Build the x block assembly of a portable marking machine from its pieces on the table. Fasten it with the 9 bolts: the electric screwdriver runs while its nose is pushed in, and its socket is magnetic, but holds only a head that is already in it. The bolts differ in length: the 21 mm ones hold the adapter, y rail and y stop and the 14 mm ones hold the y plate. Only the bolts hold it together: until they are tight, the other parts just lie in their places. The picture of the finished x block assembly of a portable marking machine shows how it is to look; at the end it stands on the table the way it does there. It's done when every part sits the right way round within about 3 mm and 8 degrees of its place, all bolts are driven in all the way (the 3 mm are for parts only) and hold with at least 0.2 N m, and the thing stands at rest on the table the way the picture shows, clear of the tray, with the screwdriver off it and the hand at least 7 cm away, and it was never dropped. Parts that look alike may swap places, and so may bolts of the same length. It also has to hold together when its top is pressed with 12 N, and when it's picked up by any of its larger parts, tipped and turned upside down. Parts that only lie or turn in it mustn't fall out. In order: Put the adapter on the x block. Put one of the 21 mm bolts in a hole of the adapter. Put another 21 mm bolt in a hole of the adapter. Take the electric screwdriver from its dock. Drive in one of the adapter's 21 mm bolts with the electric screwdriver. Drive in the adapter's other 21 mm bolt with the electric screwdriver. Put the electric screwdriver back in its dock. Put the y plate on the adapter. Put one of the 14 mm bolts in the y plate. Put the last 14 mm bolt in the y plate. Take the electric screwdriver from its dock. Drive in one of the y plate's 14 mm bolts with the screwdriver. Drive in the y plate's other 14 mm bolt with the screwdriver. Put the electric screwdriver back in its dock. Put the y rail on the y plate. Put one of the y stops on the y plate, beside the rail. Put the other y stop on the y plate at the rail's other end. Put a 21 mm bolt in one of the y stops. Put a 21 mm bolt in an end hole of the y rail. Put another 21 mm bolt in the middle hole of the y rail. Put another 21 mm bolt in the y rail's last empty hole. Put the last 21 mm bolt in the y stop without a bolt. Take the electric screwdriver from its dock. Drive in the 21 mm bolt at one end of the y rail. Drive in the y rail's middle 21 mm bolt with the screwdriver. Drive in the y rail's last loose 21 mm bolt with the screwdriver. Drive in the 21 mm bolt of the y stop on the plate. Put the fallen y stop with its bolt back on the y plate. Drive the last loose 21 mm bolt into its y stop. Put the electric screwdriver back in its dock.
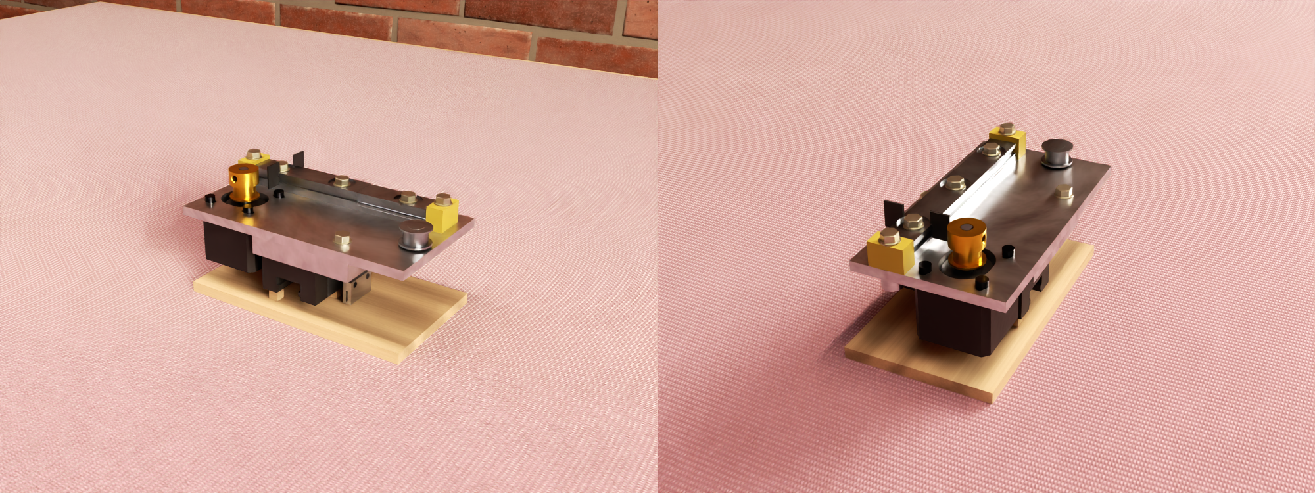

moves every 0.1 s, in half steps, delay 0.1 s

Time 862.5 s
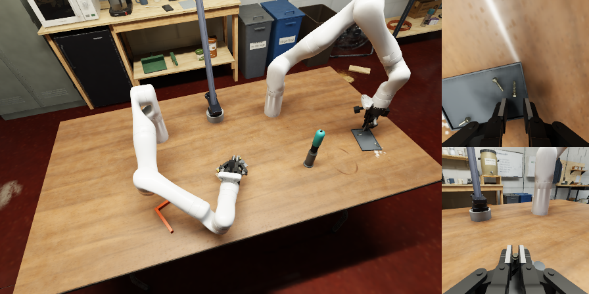C550 R505716410519512597598498481008e420687366 L674727463500600500520500598022e624587474

hold
hold
hold
hold
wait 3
R500500500500500500514
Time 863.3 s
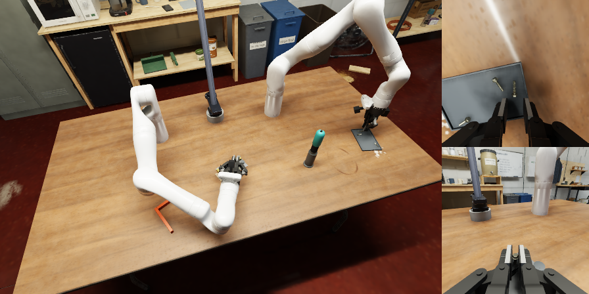C550 R505716410519512597598498481008e420687366 L674727463500600500520500598022e624587474

R500500500500500500509
hold
hold
hold
hold
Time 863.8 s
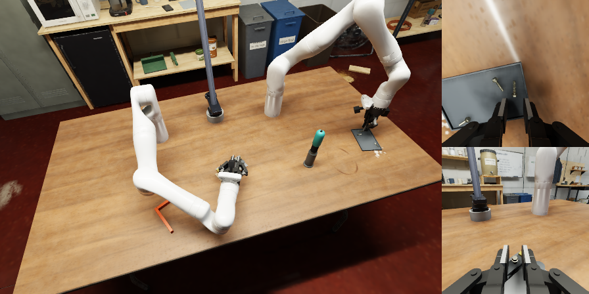C550 R505716410519512597598498481017e420687366 L674727463500600500520500598022e624587474

hold
R500498500
R500496498
R499492494
R496486489
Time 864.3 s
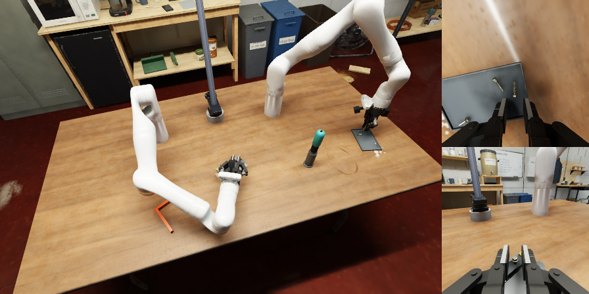C550 R505716410519512597598498481017e420687366 L674727463500600500520500598022e624587474

R494480481
R493476473
R492470467
R492466465
R494470469
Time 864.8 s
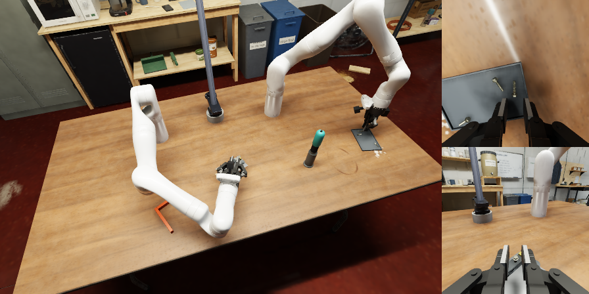C550 R503710404519513597598498481017e421684365 L674727463500600500520500598022e624587474

R496480480
R499492492
hold
R500500500
hold
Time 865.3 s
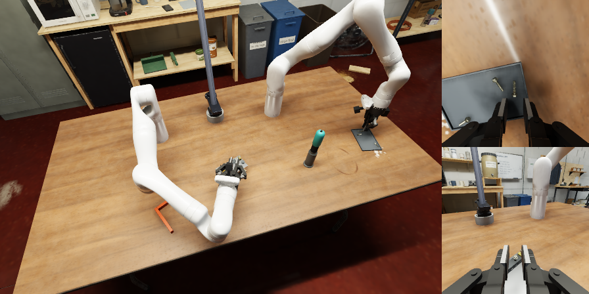C550 R503706399519513597598498481017e423681365 L674727463500600500520500598022e624587474

hold
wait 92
L500502500500500500493
L498504500
L498510500500498500500
L500514500
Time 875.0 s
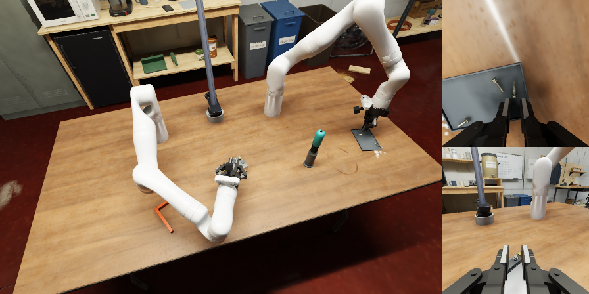C550 R502706399519512597598498481017e423681365 L674728463500600500520500598015e624587474

L500516500500498500500
L500514500
L500512500
L500508500
L500506500
